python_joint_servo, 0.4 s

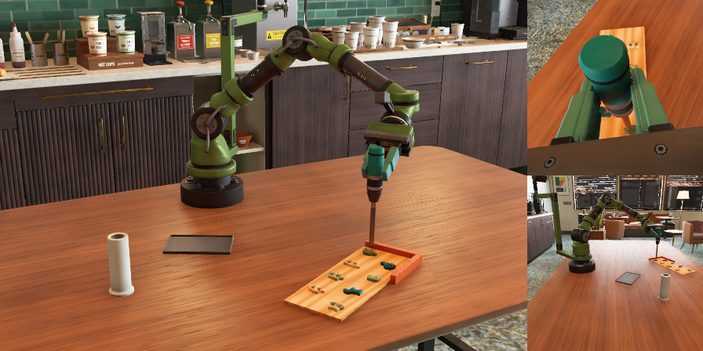R joints -11 45 -32 77 -63 78 -96, 473 -256 195, -15 -84 -52, -99 17 0, 32. Camera 664 -1599 605, -29 91 -30, 95 31 0
arm.servo_j([-0.199, 0.787, -0.555, 1.349, -1.106, 1.366, -1.670])
arm.gripper.move(0.032)

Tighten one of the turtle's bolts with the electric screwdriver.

arm.servo_j([-0.202, 0.805, -0.548, 1.363, -1.105, 1.349, -1.633])
arm.gripper.move(0.000)
